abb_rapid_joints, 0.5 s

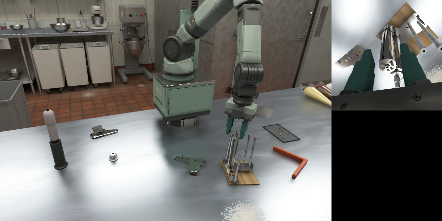R joints -29 40 -26 118 31 30 37, 411 27 147, -2 -3 -100, 83 56 -3, 40. Camera 975 -466 579, -84 32 -44, 35 94 1
MoveAbsJ [-29.2,40.3,-25.7,118.0,31.5,29.7,36.5], vmax, fine, tool0;
g_MoveTo 40.0;

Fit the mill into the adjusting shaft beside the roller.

MoveAbsJ [-29.0,40.2,-25.5,118.0,31.1,29.6,35.9], vmax, fine, tool0;
g_MoveTo 21.0;
